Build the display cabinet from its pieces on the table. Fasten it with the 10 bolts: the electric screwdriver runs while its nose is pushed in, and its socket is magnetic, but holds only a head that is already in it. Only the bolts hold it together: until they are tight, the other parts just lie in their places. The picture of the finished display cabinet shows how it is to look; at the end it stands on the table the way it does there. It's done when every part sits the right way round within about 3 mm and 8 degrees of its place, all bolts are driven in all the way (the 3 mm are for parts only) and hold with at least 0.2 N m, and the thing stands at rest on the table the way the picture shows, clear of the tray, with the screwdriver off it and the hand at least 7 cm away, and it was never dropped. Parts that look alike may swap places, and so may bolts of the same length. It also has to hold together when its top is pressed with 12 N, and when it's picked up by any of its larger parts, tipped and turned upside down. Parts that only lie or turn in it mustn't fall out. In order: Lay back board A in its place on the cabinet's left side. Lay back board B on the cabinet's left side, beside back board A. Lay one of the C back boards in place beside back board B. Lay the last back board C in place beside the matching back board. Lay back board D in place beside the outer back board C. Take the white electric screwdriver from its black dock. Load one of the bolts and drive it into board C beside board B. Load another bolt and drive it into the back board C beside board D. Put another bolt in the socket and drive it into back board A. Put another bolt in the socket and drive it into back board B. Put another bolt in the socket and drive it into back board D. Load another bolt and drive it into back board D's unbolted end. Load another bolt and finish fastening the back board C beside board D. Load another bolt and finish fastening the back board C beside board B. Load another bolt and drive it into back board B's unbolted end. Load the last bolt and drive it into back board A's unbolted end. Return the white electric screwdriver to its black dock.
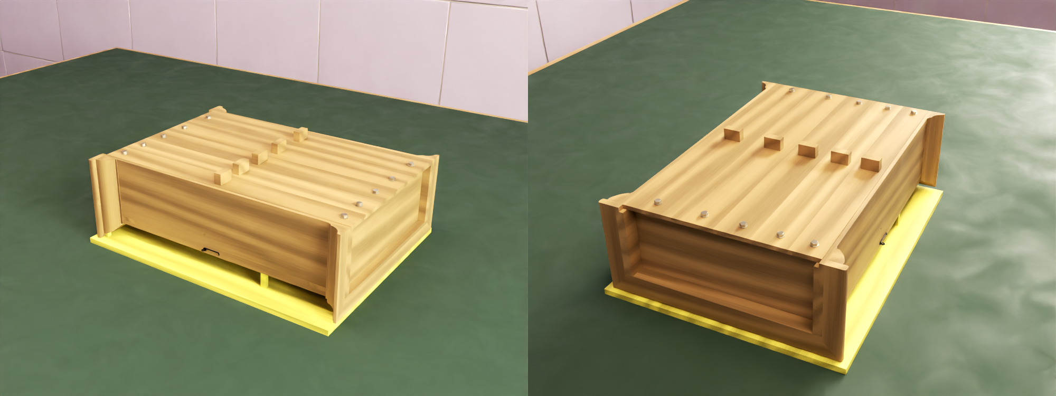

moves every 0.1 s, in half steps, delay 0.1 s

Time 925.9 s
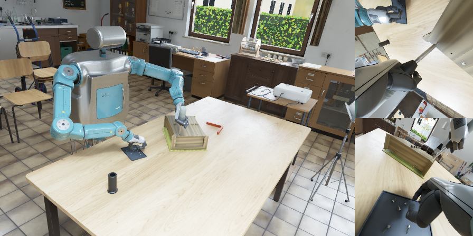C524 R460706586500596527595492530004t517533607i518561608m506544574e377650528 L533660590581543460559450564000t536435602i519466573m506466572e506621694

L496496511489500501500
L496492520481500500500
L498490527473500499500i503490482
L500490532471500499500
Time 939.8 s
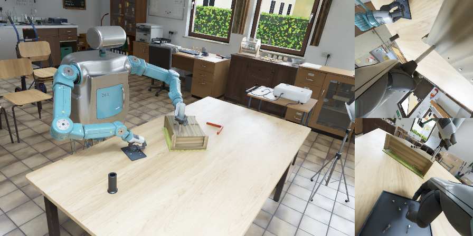C524 R460706586500596527595491530004t517533607i518561608m506544574e377650528 L533659599581530449558470575000t536435602i519466573m506466571e500627711

hold
hold
hold
hold
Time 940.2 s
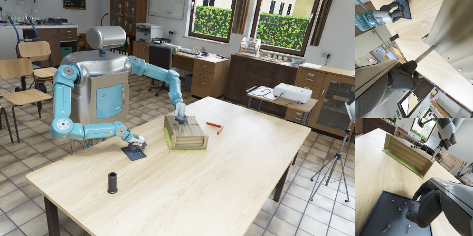C524 R460706586500596527595491530004t517533607i518561608m506544574e377650528 L533660599581530449558470576000t536435602i519466573m506466571e500627711

L497510501t498495497
L499510502
hold
hold
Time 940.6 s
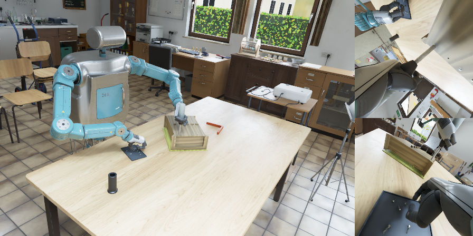C524 R460706586500596527595491530004t517533607i518561608m506544574e377650528 L533660599581530449558470575000t537435602i520466573m506466571e500627711

L499510502500500500500
hold
Lm501491483
hold
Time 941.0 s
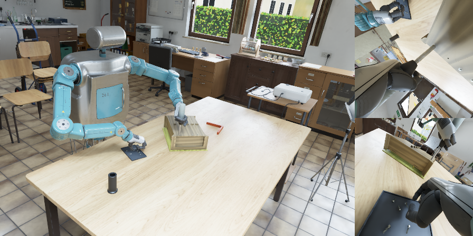C524 R460706586500596527595491530004t517533607i518561608m506544574e377650528 L533660599581530449559470575000t537435602i520466573m506466571e500627711

hold
hold
hold
L499510502
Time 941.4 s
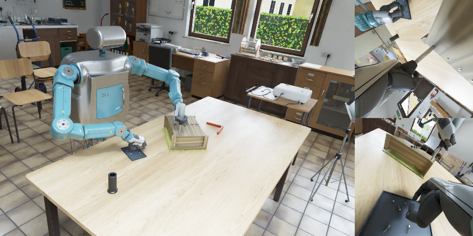C524 R460706586500596527595491530004t517533607i518561608m506544574e377650528 L533660599581530449559470575000t537435602i520466573m506466571e500627711

hold
hold
hold
Li502490482
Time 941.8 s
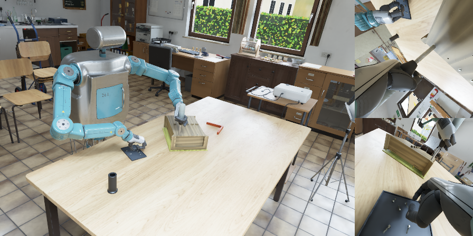C524 R460706586500596527595491530004t517533607i518561608m506544574e377650528 L533660599581530449558470575000t537435602i520466573m506466571e500627711

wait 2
Lm500492483
L499504502
L499498502
L499496502
L497496501
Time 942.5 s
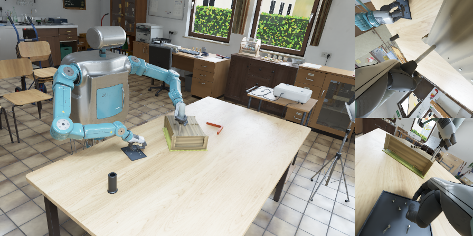C524 R460706586500596527595492530004t517533607i518561608m506544574e377650528 L533659599581530449558470575000t537435602i520466573m505466571e500626711

hold
hold
L499492502
L499482504m501491483
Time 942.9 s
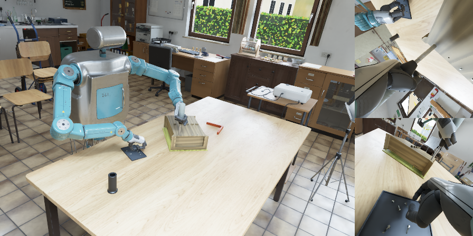C524 R460706586500596527595492530004t517533607i518561608m506544574e377650528 L532659599581529449558470576000t537435602i520466573m505466571e500627711

L499472502
L497474501
L498482499
hold
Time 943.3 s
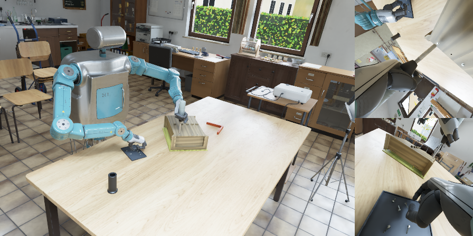C524 R460706586500596527595492530004t517533607i518561608m506544574e377650528 L532654599581529449558470576000t537435602i520466573m505466571e501624712

hold
hold
hold
hold
hold
Lm501492483
hold
hold
Lt497496498
hold
hold
Li501491482
hold
hold
Lt497496498
hold
hold
Li502491482
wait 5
Lm502492482
hold
hold
L496492499
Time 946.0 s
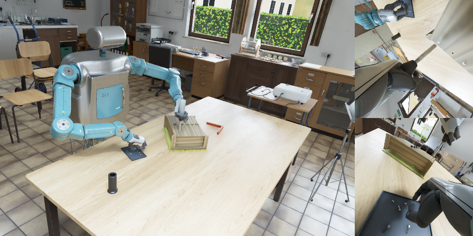C524 R460706586500596527595492530004t517533607i518561608m506544574e377650528 L532654599581529449558470576000t536435602i519466573m506466571e501624712

L487472496i503491482
L471460484
L452468461
L436484439m501491482
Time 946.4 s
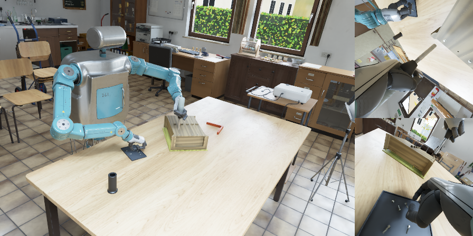C524 R460706586500596527595492530004t517533607i518561608m506544574e377650528 L528648597581529449558470576000t537435602i520466573m506466571e502624708

L430492431
L429494435
L430494437
L433494440501500503500t497496497
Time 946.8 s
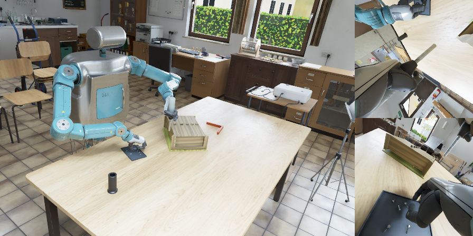C524 R460706586500596527595492530004t517533607i518561608m506544574e377650528 L513647582581529449558470575000t537435602i520466573m506466571e503631691

L439492448i502491482m500492483
L449492458
L462494469
L478496478
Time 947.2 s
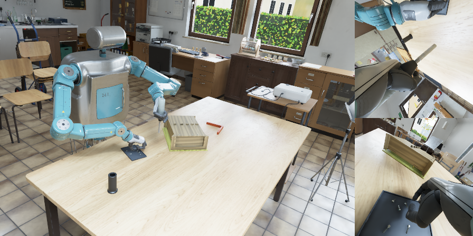C524 R460706586500596527595492530004t517533607i518561608m506544574e377650528 L501645572581530449558470575000t537434601i520466573m505466571e502634677

L489498490
Lt497497499
hold
L500498500
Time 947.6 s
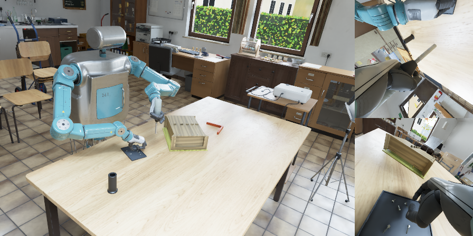C524 R460706586500596527595492530004t517533607i518561608m506544574e377650528 L499645570581530449558470575000t537435601i520466573m505466571e502635675

hold
hold
hold
hold
hold
hold
hold
hold
Lt498496499
hold
hold
hold
Lt497496497
hold
Li501491482
Lt497496498
Lm501491483
hold
hold
hold
Li502491482
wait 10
Lt498495498
Li503491482
hold
hold
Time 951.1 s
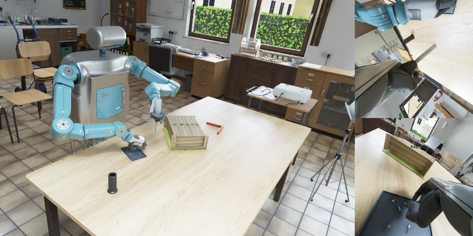C524 R460706586500596527595492530004t517533607i518561608m506544574e377650528 L499645570581530449558470575000t537435602i520466573m505466571e502635675

Lt497495497
hold
hold
Lt497495497
Li502491482
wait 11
Lm501492482
hold
hold
hold
hold
hold
Li501491482
R497504503
R496506507
R495508509
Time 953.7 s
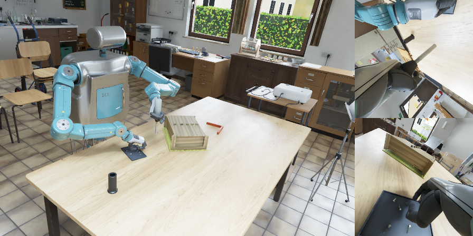C524 R459707587500596527595492530004t517533607i518561608m506544574e377650529 L499645570581530449558470575000t537435602i519466573m506466571e502635675

R496508507
R497508503
R497510501
R499512502 Li502491482
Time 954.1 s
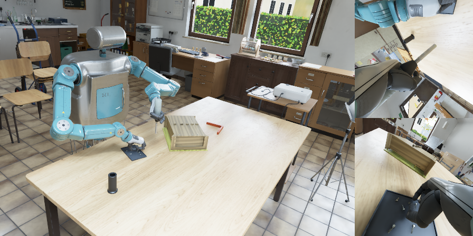C524 R459709588500596527595492530004t517533607i518561608m506544574e377651530 L499645570581530449558470575000t537435602i519466573m506466571e502635675

R499510502
R497508501
R497506501
R500506500
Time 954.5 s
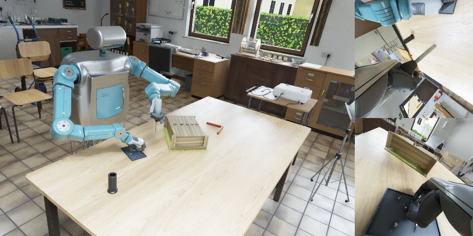C524 R458711588500596527595492530004t517533607i518561608m506544574e377652530 L499645570581530449558470575000t537435602i519466573m506466571e502635675

R502506501
R500504500
R500506500 Lt497496497
R500500500
Rt500499500
hold
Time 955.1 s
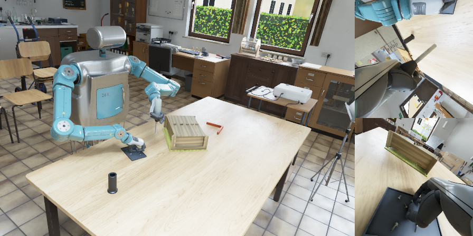C524 R459711588500596527595492530004t518533606i518561608m506544574e377652530 L499645570581530449558470575000t537434601i519466573m506466571e502635675

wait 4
Rt500503500i500496499
Rt500505500i500494499
R500502500i500495500
Ri501495500 Lt497496499
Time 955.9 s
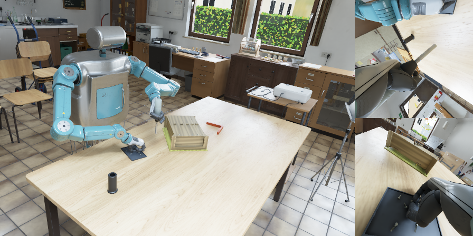C524 R459712588500596527595491530000t518537606i519556608m506544574e377652530 L499645570581530449558470575000t537434601i519466573m506466571e502635675

Ri501495500 Lm501491483
Rt500501500
Rt500502501 Lt497496498i503491482
Rt500500501
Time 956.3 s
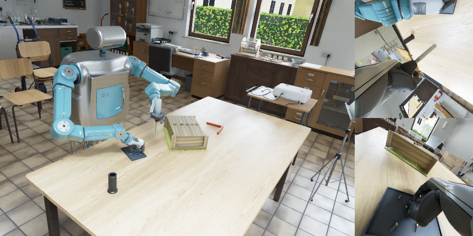C524 R459712588500596527595492530000t518539606i519552608m506544574e377652530 L499645570581530449558470575000t537435602i519466573m506466571e502635675

Rt500501499i500498498m500500499
Ri500497498m500500497
Rt500502499i500496498
R498494499m500500497
